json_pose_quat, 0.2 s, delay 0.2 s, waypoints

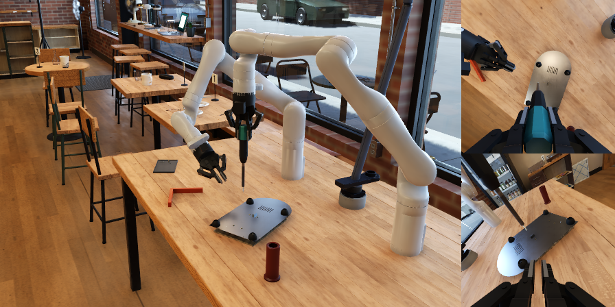R 457 -218 879, -14 86 -48, 90 -8 -42, 10. L 428 -89 1083, 0 0 -100, -69 73 0, 27. Camera 1146 1254 1576, -42 -84 -35, -90 44 0
{"right": {"position": [0.457, -0.218, 0.879], "rotation": [0.458, -0.702, -0.498, -0.223], "gripper": 0.010}, "left": {"position": [0.428, -0.089, 1.083], "rotation": [0.002, 0.371, -0.929, -0.001], "gripper": 0.027}}

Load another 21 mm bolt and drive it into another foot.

{"right": {"position": [0.471, -0.294, 0.879], "rotation": [0.440, -0.819, -0.350, -0.110]}, "left": {"position": [0.379, -0.053, 1.083], "rotation": [0.002, 0.366, -0.930, 0.000], "gripper": 0.017}}
